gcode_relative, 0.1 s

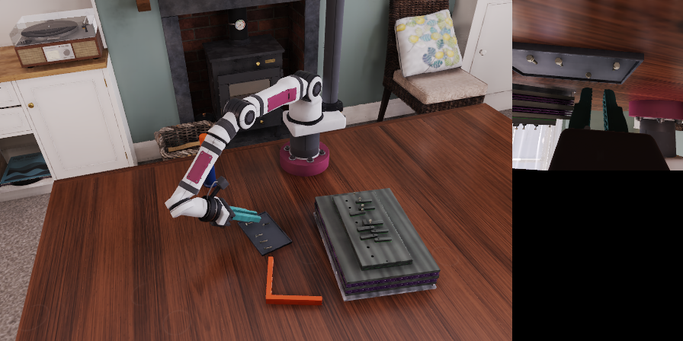R 263 -245 800, -19 81 -56, -97 -23 0, 12. Camera 1127 -416 1604, -79 17 -59, 25 97 -5

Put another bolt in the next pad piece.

G91 G1 X-2.3 Y-7.1 Z-0.4 A0.0 B0.0 C0.2 S12.1
